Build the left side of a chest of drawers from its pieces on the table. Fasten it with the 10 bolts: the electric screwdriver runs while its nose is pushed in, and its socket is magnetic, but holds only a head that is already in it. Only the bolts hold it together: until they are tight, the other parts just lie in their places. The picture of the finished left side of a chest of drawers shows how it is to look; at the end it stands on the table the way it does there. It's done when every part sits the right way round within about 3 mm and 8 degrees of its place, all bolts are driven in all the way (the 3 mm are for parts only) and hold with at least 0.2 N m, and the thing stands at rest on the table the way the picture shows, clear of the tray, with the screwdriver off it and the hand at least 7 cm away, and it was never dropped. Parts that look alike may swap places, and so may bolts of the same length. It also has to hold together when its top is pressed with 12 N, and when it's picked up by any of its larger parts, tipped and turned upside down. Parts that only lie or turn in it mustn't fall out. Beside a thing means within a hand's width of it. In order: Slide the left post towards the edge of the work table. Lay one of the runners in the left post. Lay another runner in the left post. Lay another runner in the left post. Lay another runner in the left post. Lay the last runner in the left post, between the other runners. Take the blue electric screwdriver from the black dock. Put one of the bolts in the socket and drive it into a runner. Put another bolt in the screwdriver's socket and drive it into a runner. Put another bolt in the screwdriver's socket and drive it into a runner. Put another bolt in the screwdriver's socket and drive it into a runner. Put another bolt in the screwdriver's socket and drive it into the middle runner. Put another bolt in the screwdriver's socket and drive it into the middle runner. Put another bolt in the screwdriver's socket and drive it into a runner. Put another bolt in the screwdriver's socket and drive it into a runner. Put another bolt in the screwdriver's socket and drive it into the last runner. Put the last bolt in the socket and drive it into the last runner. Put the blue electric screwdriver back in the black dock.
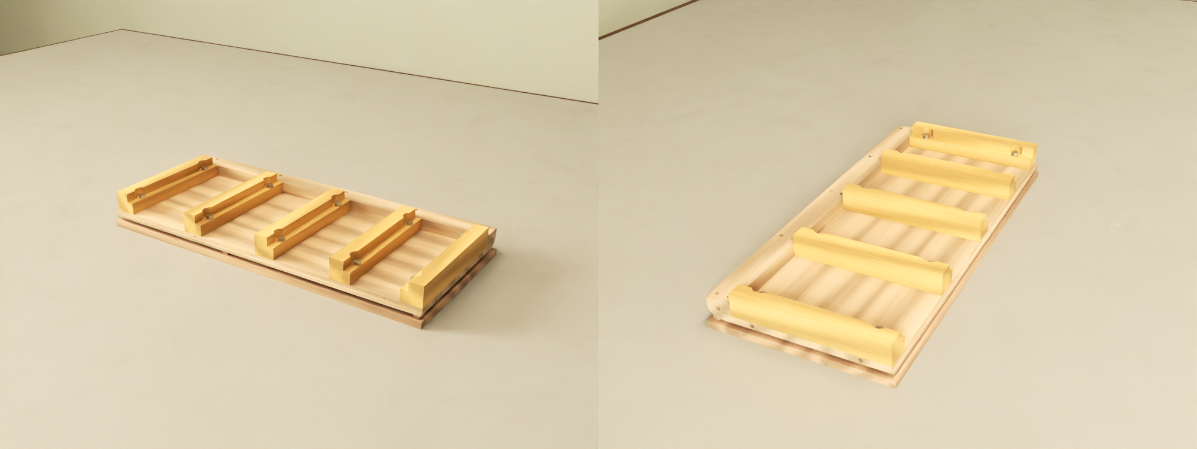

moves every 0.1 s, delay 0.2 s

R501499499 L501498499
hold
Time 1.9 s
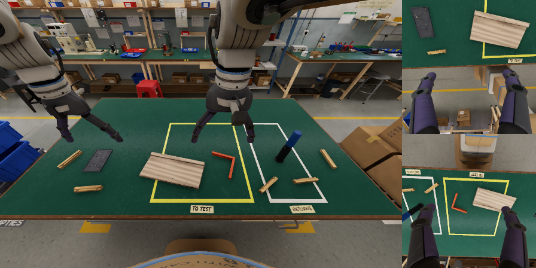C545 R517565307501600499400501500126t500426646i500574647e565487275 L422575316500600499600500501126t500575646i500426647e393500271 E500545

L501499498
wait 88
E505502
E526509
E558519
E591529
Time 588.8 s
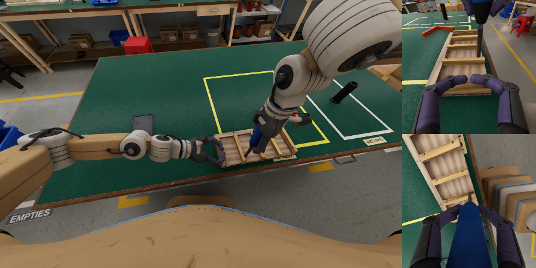C558 R547594299499600500483500401024t500480646i500521646e599515294 L526616302589543516518500402004t500510630i500490631e408578284 E500557

R516503502498500514500e545508478 L483491507500501502500
R518504502497500515500e547510473 L474491514499502504500
R518504502497500516500 L465493521499503506500
R517504502498500515500 L459494526499504507500e479469504
R515504501498500512500 L456494528499505508500
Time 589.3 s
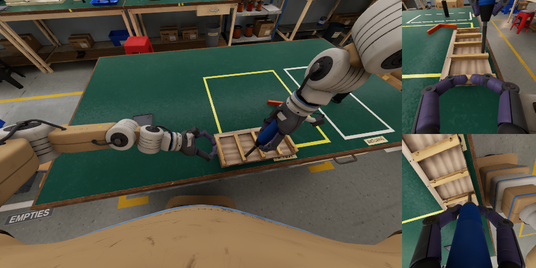C558 R554593300475597496484492402024t500480646i500521646e620518282 L514612308586548514516500401004t500510630i500490631e399569285 E500557

R509502500499500508500 L454496525499506512500
R505497500500500505500 L451497522499508517500
R502493499 L451497514500511522500
R499490499 L450496507502515528500e509452516
R498486498500500498500 L449495502503517532500
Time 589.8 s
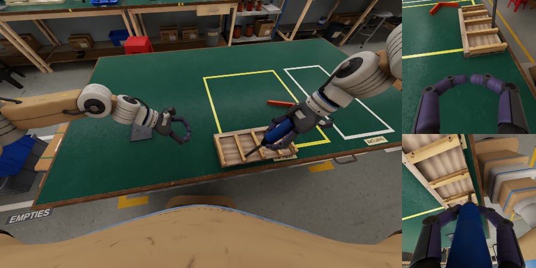C558 R558593301461592494486487402024t500480646i500521647e629523274 L488611320572569503502501400004t500510630i500490631e392550287 E500557

R497483497501501496500 L448496500505519535500
R496484498501500496500 L449496500508522535500
R497488498 L451497501510526533500t500501500
R495488499e494490504 L456499503510533527500e528467508
R491486500 L464502505508539520500t500502500i500498500e523471505
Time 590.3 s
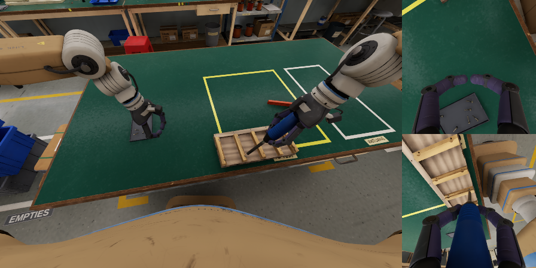C558 R557586301466594495485489402024t500480646i500521647e627518275 L460611321520598496463504407004t500511630i500490631e402528294 E500557

R484485501500500499500 L473505507506544512500t500501500
R477486501501500497500 L478507508503549506500t500502500i500498500
R470488503501500497500 L482506509501551502500t500501500e502495499
R465492504501500497500 L483506509501554501500t500501500i500499500
R464494503501500497500 L485505508501553500500
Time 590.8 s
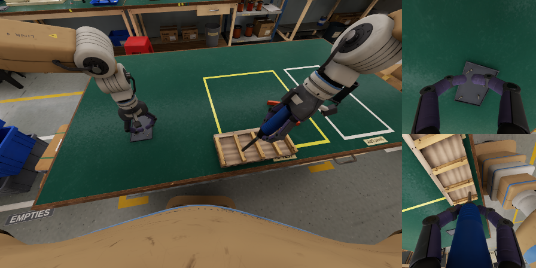C558 R547581302469595495485490402024t500480646i500521647e618513281 L445614325500600500405500467008t500513630i500488631e407519295 E500557

R463494503501500497500e461487520 L487504508500553500500
R462494502501501497500 L489504507500554500500e500504501
R463494502501501497500 L490504506501554500500e497509501
R464494502501500497500 L490504504501553500500e496509501
R464493502501500497500 L492502504500553500500e499506501
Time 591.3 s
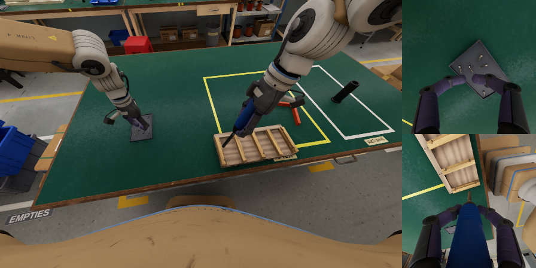C558 R527578304475597496483492402024t500480646i500521646e597506291 L437617329501600500422501562009t500513630i500487631e405520294 E500557

R466495502501500497500 L493503503500548500500e500508502
R466496502501500497500 L493502503501543500500
R471499502 L495501503501533500500
R479505501501500499500 L497502501500521501500e501507502
R486509500501500499500 L500499501500512500500
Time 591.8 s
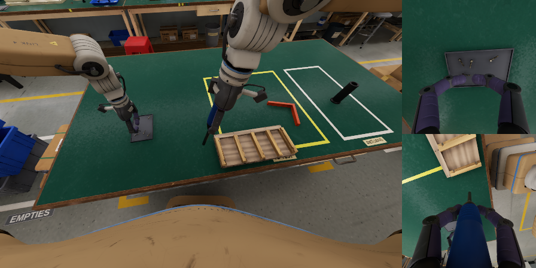C558 R509579306481598497483494402024t500480646i500521646e575504294 L433621332502600499493501600009t500513630i500487631e405523294 E500557

R493514499 L500498499500504500500
R498515499
R501514499
R501511498
R501506499
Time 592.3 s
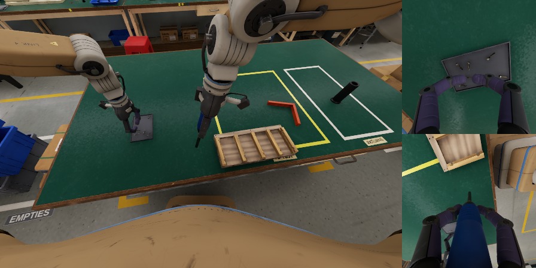C558 R504586306482598497483494402024t500480646i500521646e570508296 L432621332501600499504501600009t500513630i500487631e404524294 E500557

R501502499
hold
hold
hold
hold
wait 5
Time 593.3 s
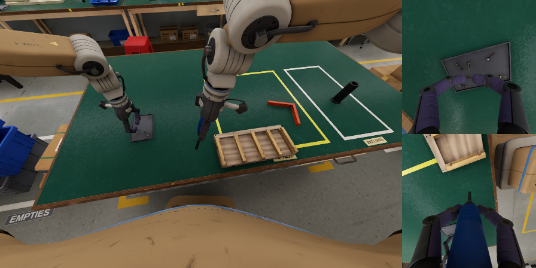C558 R504589306482598498483495402024t500480646i500521646e570509296 L432621332501600499504501600009t500513630i500487631e404524294 E500557

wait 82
L501500499
L500503499499500500500
L499506499497500501500
L498511499495500501500
L498513500494501501500
L498513499496501500500
L499509499498500500500e506514503
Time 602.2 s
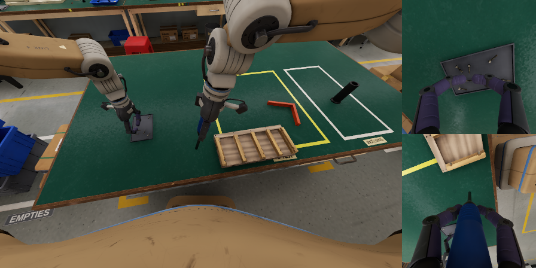C558 R504589306482598498483495402024t500480646i500521646e570509296 L431625332501600493504507600009t500513630i500487631e409528297 E500557

L499505498
L500503498
hold
hold
hold
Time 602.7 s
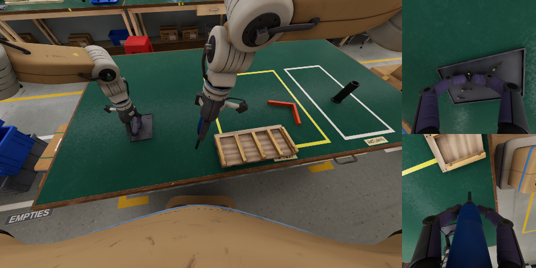C558 R504588306482598498483495402024t500480646i500521646e570509296 L431629332501600490504510599009t500513630i500487631e409531297 E500557

hold
Lt500501501
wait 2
Lt500502501
L501500498
L501501498
L501502499t500499502i500502500
Lt500500501i500503499
Lt500498500i500506497
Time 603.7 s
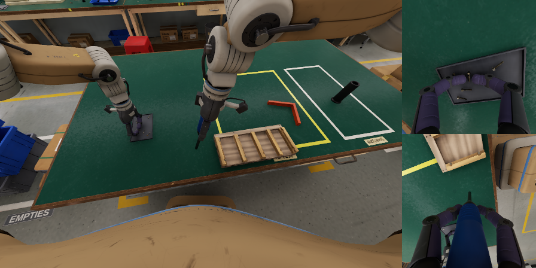C558 R504588306482598498483495402024t500480646i500521646e570509296 L431629332501600491504509599009t500513629i500487631e409531297 E500557

L500501497t500498500i500506497
Li500504498
hold
Lt500499501i500502500
L501501497
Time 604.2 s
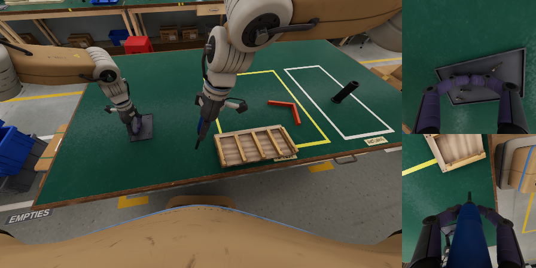C558 R504588306482598498483495402024t500480646i500521646e570509296 L431629332501600491504509599000t500509628i500494628e409531297 E500557

Lt500499501
Lt500499501i500503499
L500501498
hold
Lt500499501
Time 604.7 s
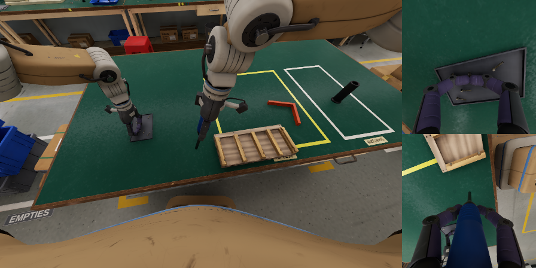C558 R504588306482598498483495402024t500480646i500521646e570509296 L431629332501600491504509599000t500508627i500494629e409531297 E500557

Li500504498
Ri500461478
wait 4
Le498521500
hold
L499502497
